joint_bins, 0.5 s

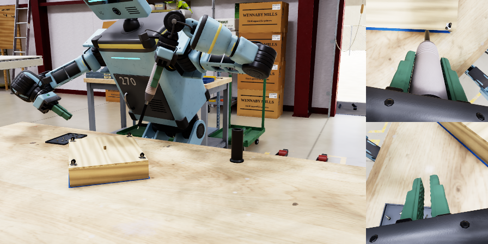R joints 84 40 -59 103 114 -79 112, 420 -77 872, -41 70 -58, 86 50 0, 11. L joints 70 85 -10 137 112 -93 8, 345 316 1023, 18 -30 -94, -72 -69 8, 34. Torso joints 366. Base. Camera 1254 1145 1168, -77 -60 -22, -61 79 -1

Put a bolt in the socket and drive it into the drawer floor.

132 123 126 122 124 112 100 22 185 65 82 119 99 82 185 1 129 128 128 128
